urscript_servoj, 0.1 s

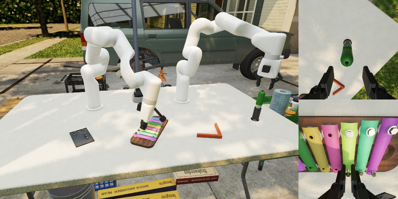R joints 43 26 -2 111 -4 55 -16, 440 -22 813, -11 -19 -98, 85 -52 0, 11. L joints -98 15 59 105 -14 68 85, 424 694 999, 0 0 -100, 87 50 0, 60. Camera 1308 -144 1360, -90 16 -41, 17 99 0
servoj([0.7474, 0.4532, -0.0427, 1.9426, -0.0622, 0.9522, -0.2726]) # right
rq_move(224) # right
servoj([-1.7170, 0.2582, 1.0272, 1.8296, -0.2379, 1.1838, 1.4755]) # left
rq_move(84) # left

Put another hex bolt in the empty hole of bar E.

servoj([0.7469, 0.4594, -0.0423, 1.9431, -0.0624, 0.9460, -0.2719]) # right
rq_move(255) # right
